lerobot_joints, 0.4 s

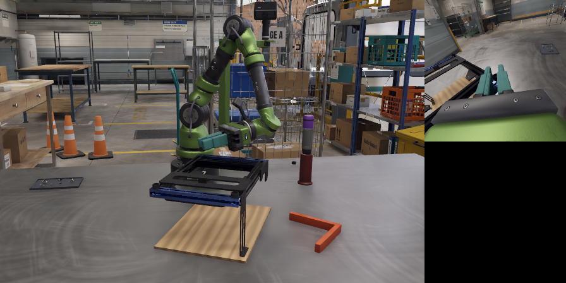R joints -20 24 -19 137 -88 101 -52, 182 -181 172, -44 -88 -17, -90 44 0, 15. Camera 859 -1052 431, -58 78 -22, 80 60 0
{"j1.pos": -20.2, "j2.pos": 23.8, "j3.pos": -19.2, "j4.pos": 137.3, "j5.pos": -87.9, "j6.pos": 101.2, "j7.pos": -52.4, "grip.pos": 16}

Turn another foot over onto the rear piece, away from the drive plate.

{"j1.pos": -19.9, "j2.pos": 24.4, "j3.pos": -18.9, "j4.pos": 137.3, "j5.pos": -87.5, "j6.pos": 100.5, "j7.pos": -51.6, "grip.pos": 0}
